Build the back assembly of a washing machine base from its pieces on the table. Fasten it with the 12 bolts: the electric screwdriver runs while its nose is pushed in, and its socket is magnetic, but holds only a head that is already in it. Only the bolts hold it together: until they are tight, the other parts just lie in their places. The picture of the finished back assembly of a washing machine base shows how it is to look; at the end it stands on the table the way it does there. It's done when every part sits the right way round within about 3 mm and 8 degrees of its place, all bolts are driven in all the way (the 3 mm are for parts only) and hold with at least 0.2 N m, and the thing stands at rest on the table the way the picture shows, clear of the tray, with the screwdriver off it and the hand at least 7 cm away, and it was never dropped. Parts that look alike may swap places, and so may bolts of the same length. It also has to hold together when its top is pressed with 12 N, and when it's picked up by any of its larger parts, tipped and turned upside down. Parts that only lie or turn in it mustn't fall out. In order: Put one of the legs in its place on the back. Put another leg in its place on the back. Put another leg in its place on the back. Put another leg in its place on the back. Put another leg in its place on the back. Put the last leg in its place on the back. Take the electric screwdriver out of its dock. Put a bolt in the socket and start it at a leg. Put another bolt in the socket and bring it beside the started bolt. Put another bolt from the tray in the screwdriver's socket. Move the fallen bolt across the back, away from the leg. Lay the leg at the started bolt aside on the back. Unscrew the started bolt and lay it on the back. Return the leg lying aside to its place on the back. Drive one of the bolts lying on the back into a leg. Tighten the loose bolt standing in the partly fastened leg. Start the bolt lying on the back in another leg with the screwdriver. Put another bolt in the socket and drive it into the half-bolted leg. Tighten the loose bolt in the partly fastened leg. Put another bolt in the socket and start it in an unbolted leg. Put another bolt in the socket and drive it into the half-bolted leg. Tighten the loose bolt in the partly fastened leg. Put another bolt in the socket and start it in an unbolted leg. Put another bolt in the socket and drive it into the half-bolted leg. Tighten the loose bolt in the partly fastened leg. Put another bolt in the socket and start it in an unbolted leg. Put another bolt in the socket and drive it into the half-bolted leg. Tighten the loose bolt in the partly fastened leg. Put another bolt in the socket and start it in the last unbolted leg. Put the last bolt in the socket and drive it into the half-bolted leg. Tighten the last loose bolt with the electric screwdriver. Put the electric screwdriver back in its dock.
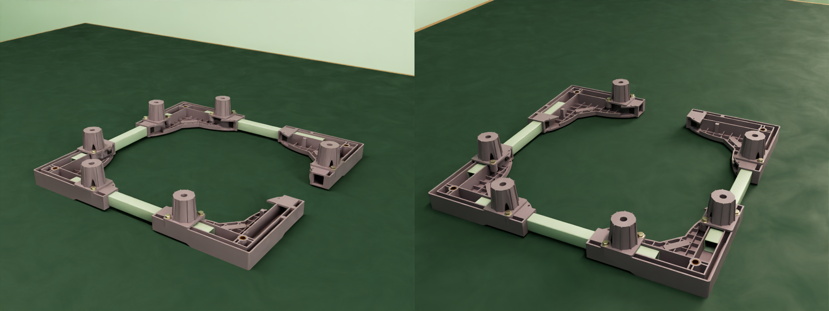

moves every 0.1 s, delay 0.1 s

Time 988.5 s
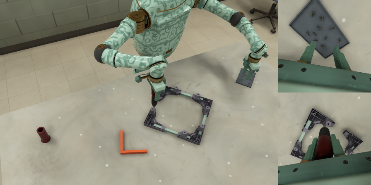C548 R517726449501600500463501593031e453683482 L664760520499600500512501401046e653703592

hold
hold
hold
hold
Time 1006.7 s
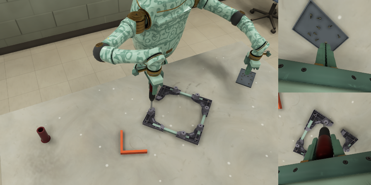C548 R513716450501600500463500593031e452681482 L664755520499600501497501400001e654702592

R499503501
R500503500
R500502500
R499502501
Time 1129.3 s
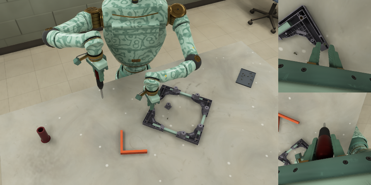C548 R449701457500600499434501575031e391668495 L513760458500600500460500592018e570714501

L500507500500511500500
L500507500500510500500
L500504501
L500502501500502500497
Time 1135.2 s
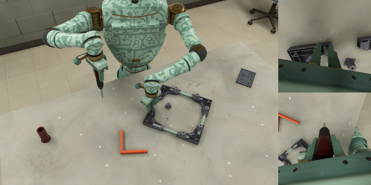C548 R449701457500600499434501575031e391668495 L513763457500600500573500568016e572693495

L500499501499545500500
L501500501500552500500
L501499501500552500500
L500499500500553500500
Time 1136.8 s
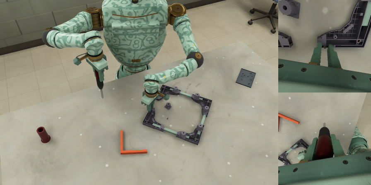C548 R449701457500600499434501575031e391668495 L511763458500600501431501427016e572708499

L500500501499553500500
L500499501499553500500
L500499501500553500500
L499499500500552500500
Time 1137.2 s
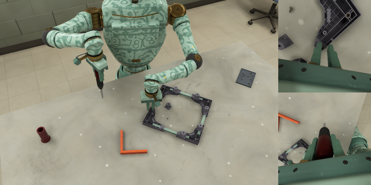C548 R449701457500600499434501575031e391668495 L512763459500600500400500499016e571712500

L500500500500552500500
L500499501500553500500
L500499501500553500500
L500500500500553500500
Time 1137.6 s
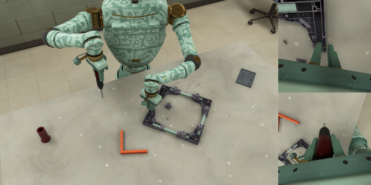C548 R449701457500600499434501575031e391668495 L512763458501600500430500572016e570714501

L501500500500546500500
L500499501500526500500
hold
hold
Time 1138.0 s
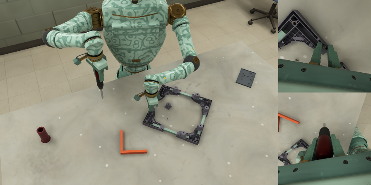C548 R449701457500600499434501575031e391668495 L513763458501600500476500597016e569717502

hold
hold
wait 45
L501499500
L501499500499501500494
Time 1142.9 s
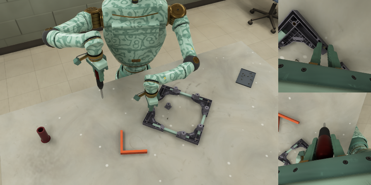C548 R449701457500600499434501575031e391668495 L513763458501600500476500597016e569717502

hold
L500500501500500500496
hold
L500500501500500500497
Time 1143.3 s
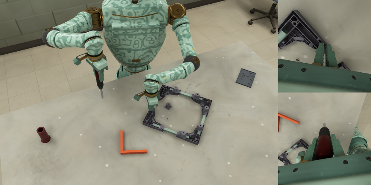C548 R449701457500600499434501575031e391668495 L513763458501600500476501597006e569717502

hold
hold
L500500501500500500504
hold
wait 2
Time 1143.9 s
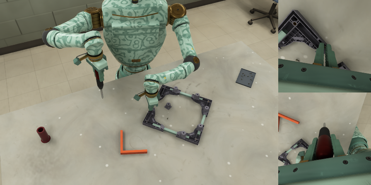C548 R449701457500600499434501575031e391669495 L513763458501600500476501597006e569717502

hold
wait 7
L500500500500494501500
L500499500500481501500
L500499500500470500500
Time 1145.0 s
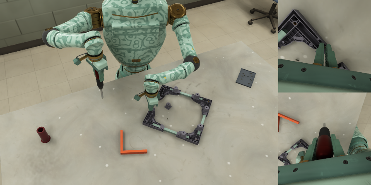C548 R449701457500600499434501575031e391668495 L513763458500600500473500596006e569717502

L500499500500466499500
L500499500500466500500
L500500500500466500500
L500500500500466500500e501499500
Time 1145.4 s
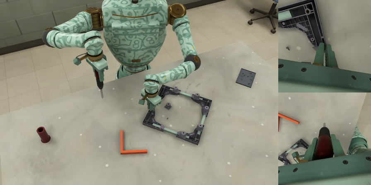C548 R449701457500600499434501575031e391668495 L513763458500600500431500573006e570714501

L500500500499466500500
L500500501499466500500
L500500501500466500500
L500500501500466500500
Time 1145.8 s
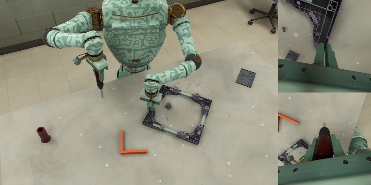C548 R449701457500600499434501575031e391669495 L512763458500600500404500529006e571713500

L500500500500466500500
L500500500500471500500
L500500500500485500500
hold
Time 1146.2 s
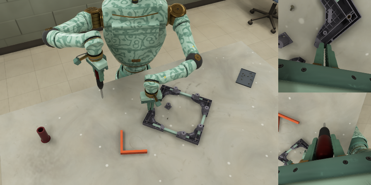C548 R449701457500600499434501575031e391668495 L512763458500600500402500480006e571711500

hold
hold
hold
hold
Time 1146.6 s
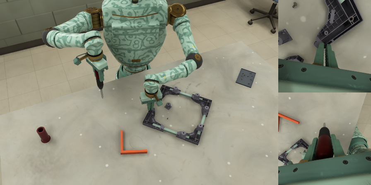C548 R449701457500600499434501575031e391669495 L512763458500600501403500477006e571711500

hold
hold
hold
hold
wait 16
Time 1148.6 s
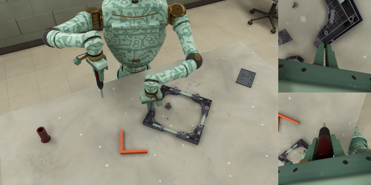C548 R449701457500600499434501575031e391669495 L512763458500600501403500477006e571711500

hold
hold
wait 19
L501500501500499500500
L501500500500486500500
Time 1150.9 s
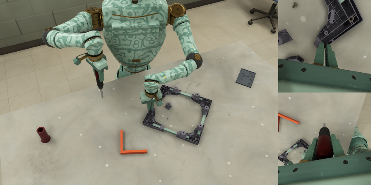C548 R449701457500600499434501575031e391669495 L512763458500600501403500477006e571711500

L501499500500469500500
L501499500500459499500
L501499500500456499500
L500499500500456500500
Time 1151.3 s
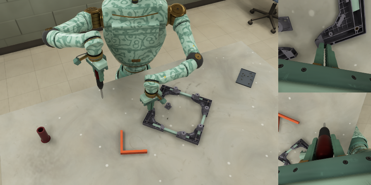C548 R448701457500600499434501575031e391669495 L511763458500600501419501441006e572709499

L500499501500456500500
L500499501500457500500
L500499501500456500500
L500499501500456500500
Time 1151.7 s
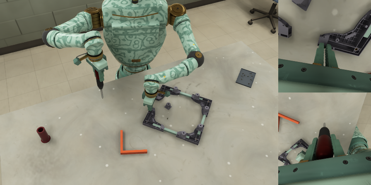C548 R449701457500600499434501575031e391668495 L511763457500600501473501404006e572706498

L501499501500456500500
L501498501500456500500
L501498501500456500500e500496499
L500499501500457500500
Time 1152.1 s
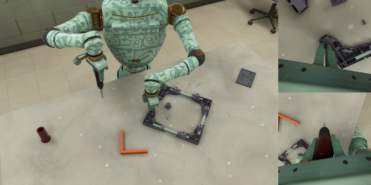C548 R448701457500600499434501575031e391669495 L512763457500600500539500408006e573702497

L500499501500457500500
L500499501500456500500
L500499500500456500500
L500499500500457500500
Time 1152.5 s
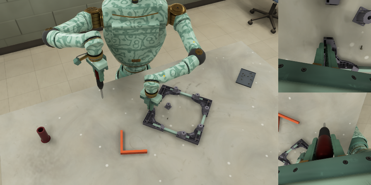C548 R449701457500600499434501575031e391668495 L512763457500600500587500451006e573700497

L500499501500457501500
L500499501500457501500
L500499501500456500500
L499499501500456500500
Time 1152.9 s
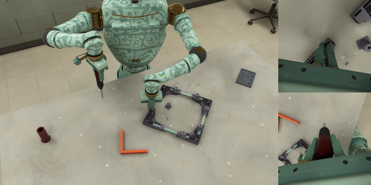C548 R449701457500600499434501575031e391668495 L513763457499600500599501515006e573697496

L499499501500457500500
L499499501500470500500
L499499501500488500514
L499499501500498501510
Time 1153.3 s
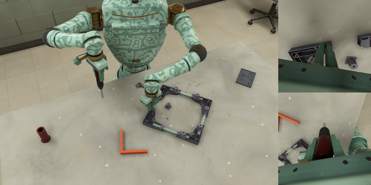C548 R449701457500600499434501575031e391668495 L513763457500600500574500568006e572693495

hold
L501500500500500500500
hold
L500499501
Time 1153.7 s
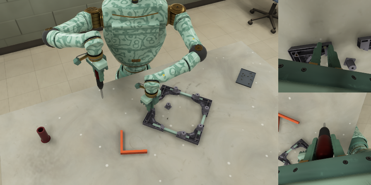C548 R449701457500600499434501575031e391668495 L513763457500600500572500569016e572693495

hold
hold
L501499500499501500500
L500499500500516500500
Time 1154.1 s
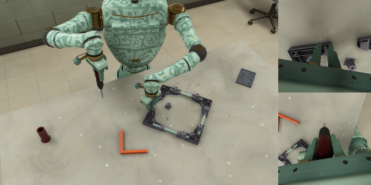C548 R449701457500600499434501575031e391668495 L513763457500600500572500569016e572693495

L500499501500537500500
L500500501500550500500
L500500501500553500500
L500499501500553500500
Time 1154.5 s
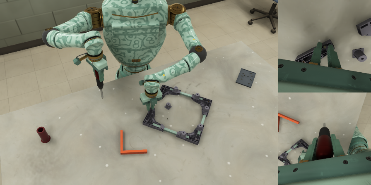C548 R449701457500600499434501575031e391668495 L513763457500600500596500529016e573696496

L500499501500553500500
L500499501500553500500
L500500501500553500500
L500499501500552500500
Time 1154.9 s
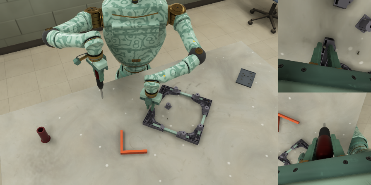C548 R449701457500600499434501575031e391668495 L512763457499600501587501451016e573700496

L500499501500553500500
L500500500499553500500
L500500500499553500500
L500499501500553500500
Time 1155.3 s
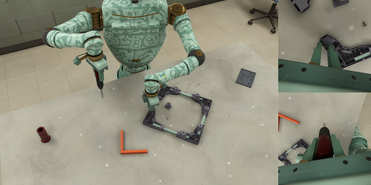C548 R449701457500600499434501575031e391668495 L512763457500600501525501403016e572704497

L500499501500553500500
L500500500500552500500
L500500500500553500500
L500500501499552500500
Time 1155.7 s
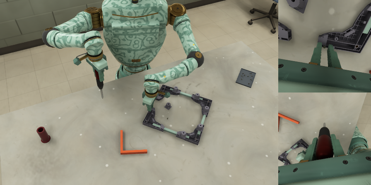C548 R449701457500600499434501575031e391668495 L511763457500600501447501415016e572707498

L500499501499552500500
L500499501500553500500
L500499500500553500500
L500499500500553500500
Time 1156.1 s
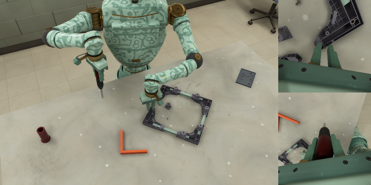C548 R449701457500600499434501575031e391668495 L512763458501600501402501479016e571710499

L500500501500553500500e497511504
L500500501500552500500
L500500501500552500500
L500499501499553500500
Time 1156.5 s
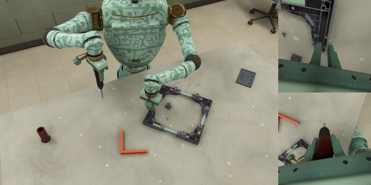C548 R449701457500600499434501575031e391669495 L512763458501600500417500556016e570714501

L500499501500552500500
L500499501500537500500
L500500501500516500500
hold
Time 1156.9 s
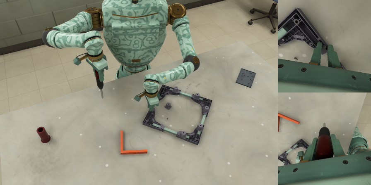C548 R449701457500600499434501575031e391668495 L513763458501600500473500596016e569717502

hold
hold
hold
hold
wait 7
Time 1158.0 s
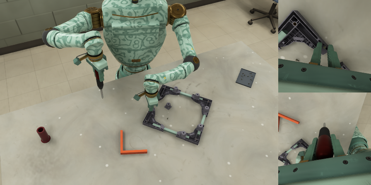C548 R449701457500600499434501575031e391668495 L513763458501600500476500597016e569717502

hold
hold
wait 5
L501500500500500501494
hold
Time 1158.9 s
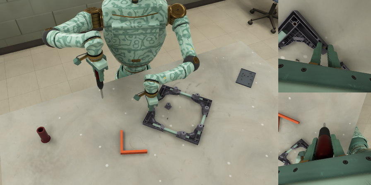C548 R449701457500600499434501575031e391668495 L513763458500600500476500597016e569717502

L500499501500500500496
hold
L500499501500500500497
hold
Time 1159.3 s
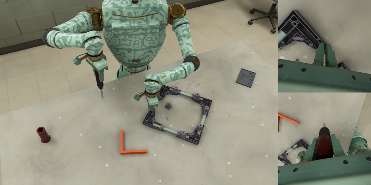C548 R449701457500600499434501575031e391668495 L513763458500600500476500597006e569717502

hold
hold
hold
hold
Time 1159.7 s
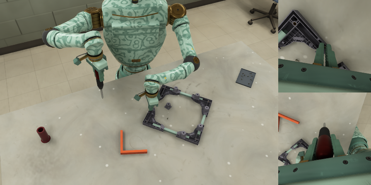C548 R449701457500600499434501575031e391668495 L513763458500600500476500597006e569717502

hold
hold
L500499501500497500500
L500499501500481500500
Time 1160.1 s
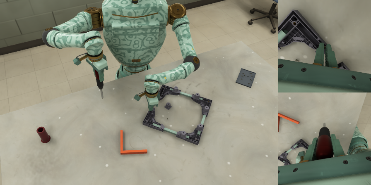C548 R449701457500600499434501575031e391668495 L513763458500600500476500597006e569717502

L500499501500463500500
L500498501500455500500
L500498501500454500500
L500499501500454500500
